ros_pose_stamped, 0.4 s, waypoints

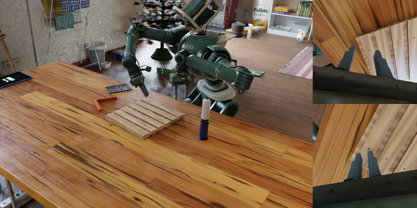R 391 81 827, -40 21 -89, 42 91 2, 14. L 287 299 893, -1 0 -100, 99 -12 -1, 42. Base. Camera 965 1601 1592, -34 -82 -45, -93 38 2
right_pose: {position: {x: 0.3910, y: 0.0812, z: 0.8267}, orientation: {x: -0.206, y: -0.950, z: -0.061, w: 0.225}}
right_gripper: {position: 0.0140}
left_pose: {position: {x: 0.2867, y: 0.2988, z: 0.8927}, orientation: {x: -0.749, y: -0.663, z: 0.005, w: 0.006}}
left_gripper: {position: 0.0422}
base: {forward: 0.0000, left: 0.0000, turn_left: 0.000}

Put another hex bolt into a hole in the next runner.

right_pose: {position: {x: 0.4114, y: 0.0205, z: 0.8292}, orientation: {x: 0.042, y: -0.967, z: -0.201, w: 0.153}}
left_pose: {position: {x: 0.2871, y: 0.2980, z: 0.8930}, orientation: {x: -0.748, y: -0.664, z: 0.003, w: 0.006}}
base: {forward: 0.0002, left: -0.0001, turn_left: 0.000}
